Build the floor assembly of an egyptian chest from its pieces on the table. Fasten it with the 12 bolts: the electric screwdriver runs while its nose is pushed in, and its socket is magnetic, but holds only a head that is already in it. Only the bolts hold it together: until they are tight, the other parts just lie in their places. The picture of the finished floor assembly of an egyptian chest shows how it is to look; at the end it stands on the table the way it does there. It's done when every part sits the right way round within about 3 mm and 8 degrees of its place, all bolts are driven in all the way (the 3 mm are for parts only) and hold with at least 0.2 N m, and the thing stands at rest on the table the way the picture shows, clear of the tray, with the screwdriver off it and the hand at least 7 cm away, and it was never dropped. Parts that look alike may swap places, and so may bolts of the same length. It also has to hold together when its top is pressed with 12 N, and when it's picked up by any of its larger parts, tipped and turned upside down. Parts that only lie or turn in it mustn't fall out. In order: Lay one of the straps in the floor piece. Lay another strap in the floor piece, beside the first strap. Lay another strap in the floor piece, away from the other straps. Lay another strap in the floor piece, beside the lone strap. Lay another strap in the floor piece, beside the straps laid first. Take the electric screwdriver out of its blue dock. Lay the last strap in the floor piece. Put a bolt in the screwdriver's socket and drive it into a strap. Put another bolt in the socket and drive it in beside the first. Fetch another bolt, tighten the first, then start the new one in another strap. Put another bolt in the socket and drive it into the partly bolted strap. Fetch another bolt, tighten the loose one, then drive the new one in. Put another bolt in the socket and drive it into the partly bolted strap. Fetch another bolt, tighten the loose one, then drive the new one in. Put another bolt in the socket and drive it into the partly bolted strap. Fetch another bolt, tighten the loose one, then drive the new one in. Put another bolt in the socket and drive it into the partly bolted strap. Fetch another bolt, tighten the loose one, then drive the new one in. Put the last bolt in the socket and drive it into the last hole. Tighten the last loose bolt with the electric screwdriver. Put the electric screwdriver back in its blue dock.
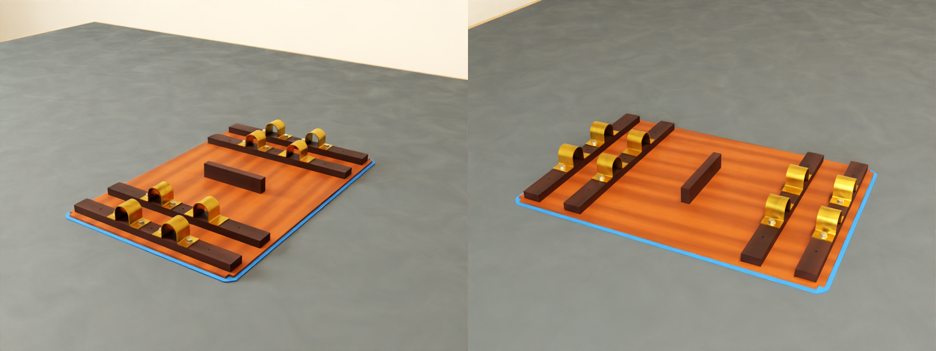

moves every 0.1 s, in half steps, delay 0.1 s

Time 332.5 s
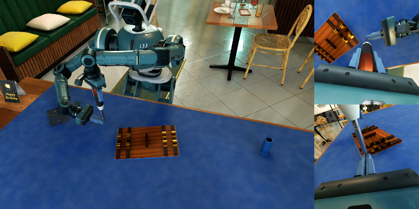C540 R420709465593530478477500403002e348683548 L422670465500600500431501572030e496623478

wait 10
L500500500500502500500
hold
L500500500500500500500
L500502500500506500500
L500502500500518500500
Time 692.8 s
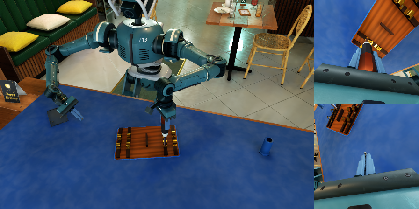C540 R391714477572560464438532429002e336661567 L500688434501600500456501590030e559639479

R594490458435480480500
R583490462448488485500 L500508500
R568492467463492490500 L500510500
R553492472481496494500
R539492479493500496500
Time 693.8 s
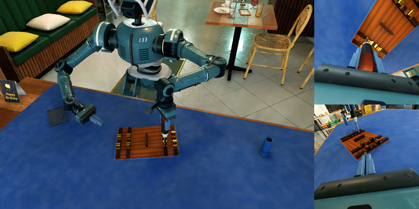C540 R418711464585527454452500412002e347682557 L500688434501600500456501590030e559639479

L500510498
hold
L500508500
hold
hold
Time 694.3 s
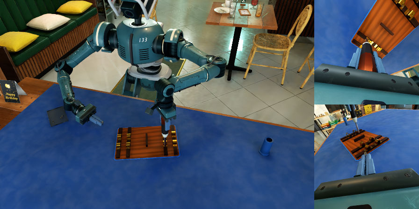C540 R418711464585527454453500412002e347682557 L500688434501600500455500589031e559639479

hold
hold
R500500500
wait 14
L502504500500496500500
L502502500500492500500
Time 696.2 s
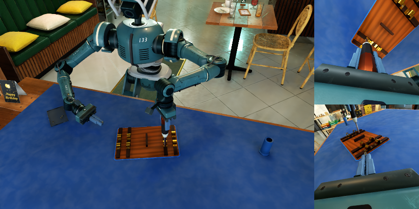C540 R418711464585527454452500412002e347682558 L500688434501600500456500590031e559639479

L502500500500494500500
L502498500
L502494500
L502490500
L510488502
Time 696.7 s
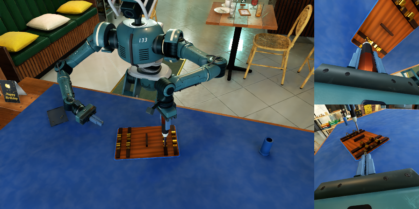C540 R418711464585527454452500412002e347682558 L500688434500600500453500588031e560639480

L516490501
L510496500
L504496501
hold
hold
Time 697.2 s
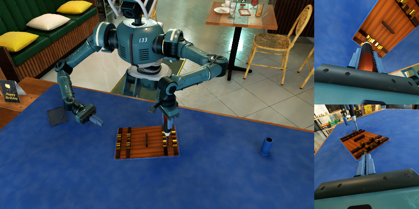C540 R418711464585527454452500412002e347682558 L502686434501600500453500588031e561638481

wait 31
L500494500
L500488502
L497478504500502502500
L496472509500508502500
L494474521500518500500
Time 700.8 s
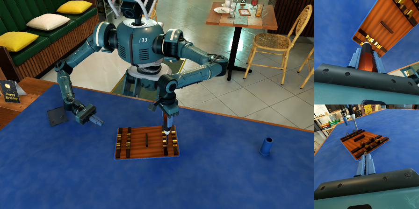C540 R418711464585527454452500412002e347682558 L502683435500600500454500589031e561638481

L492482531500526498500
L489496533500528500500
L490510527500524500500
L493518515500514500500
L497520505500506500500
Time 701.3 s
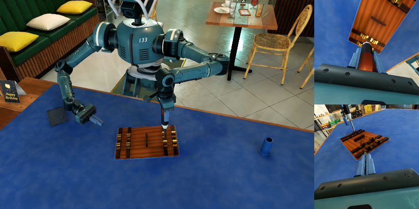C540 R418711464585527454453500412002e347682558 L500682442500600499475501597031e563637482

L500516502
L500508500
L500502500
hold
hold
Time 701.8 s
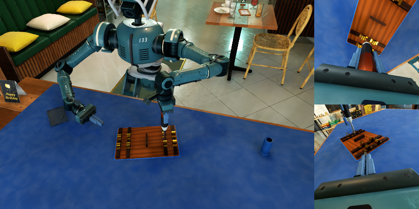C540 R418711464585527454452500412002e347682558 L500686443500600499476501597031e563639482

L500498500
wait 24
L500500500
L500502500
L500502500
L500502500
L500502500
L502502500
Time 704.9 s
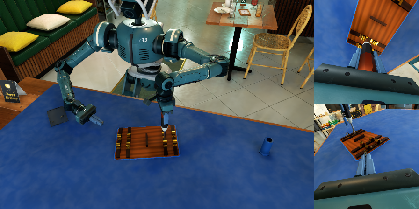C540 R418711464585527454452500412002e347682558 L499687442500600499476501597031e563639482

L500502500
L500502500
L500506500
L500510500
L500510500
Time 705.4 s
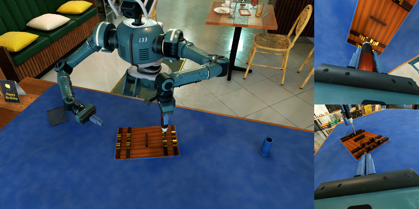C540 R418711464585527454452500412002e347682558 L500688442500600499476501597031e563640482

hold
L500508500
hold
hold
L500508500
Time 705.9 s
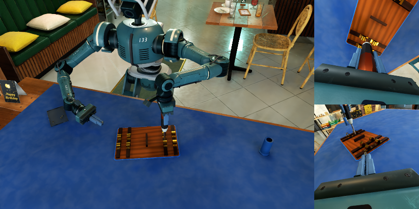C540 R418711464585527454452500412002e347682558 L500688442500600499476501597031e563640482

hold
hold
hold
L500508500
hold
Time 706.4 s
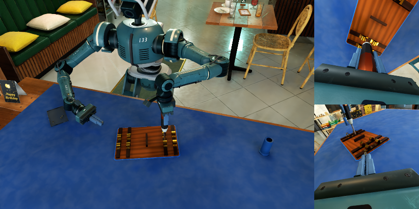C540 R418711464585527454453500412002e347682558 L499688442500600499476501597031e563640482

hold
L500508500
hold
hold
L500508500
